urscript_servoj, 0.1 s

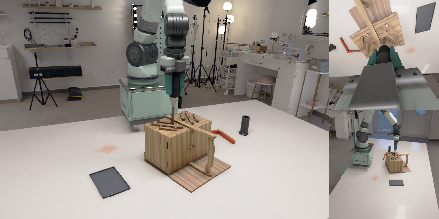R joints -31 16 -35 123 13 45 -19, 372 -23 297, 0 0 -100, 13 -99 0, 35. Camera 1160 -374 549, -87 35 -35, 37 93 2
servoj([-0.5443, 0.2752, -0.6047, 2.1385, 0.2300, 0.7907, -0.3371])
rq_move(160)

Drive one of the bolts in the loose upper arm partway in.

servoj([-0.5443, 0.2787, -0.6041, 2.1456, 0.2307, 0.7780, -0.3377])
rq_move(255)
